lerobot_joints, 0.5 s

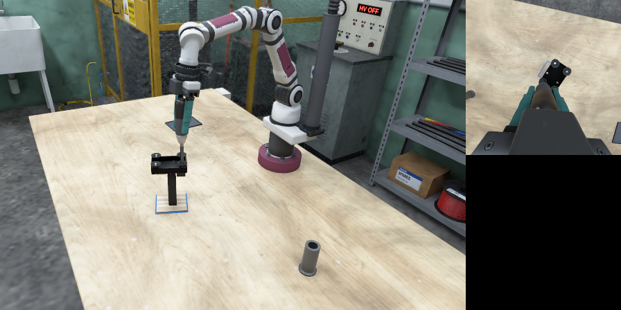R joints -11 25 75 -25 85 -19, 461 86 289, 15 2 -99, 10 -100 -1, 36. Camera 830 913 728, -48 -72 -50, -85 52 6
{"j1.pos": -10.8, "j2.pos": 24.9, "j3.pos": 75.3, "j4.pos": -25.3, "j5.pos": 85.1, "j6.pos": -19.2, "grip.pos": 44}

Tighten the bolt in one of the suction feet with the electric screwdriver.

{"j1.pos": -10.8, "j2.pos": 25.1, "j3.pos": 75.8, "j4.pos": -25.2, "j5.pos": 84.5, "j6.pos": -19.0, "grip.pos": 0}
